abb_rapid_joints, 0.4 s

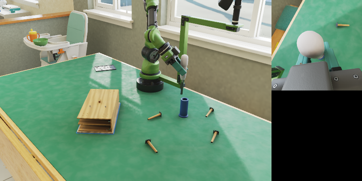R joints 17 0 64 119 33 70 -121, 131 359 245, -37 60 -71, 85 53 0, 33. Camera 1105 1139 717, -59 -68 -42, -76 66 0
MoveAbsJ [16.9,0.0,64.2,119.1,32.7,69.7,-121.0], vmax, fine, tool0;
g_MoveTo 33.0;

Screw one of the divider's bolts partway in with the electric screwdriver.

MoveAbsJ [22.9,2.1,56.4,114.9,25.5,78.7,-126.2], vmax, fine, tool0;
g_MoveTo 0.1;
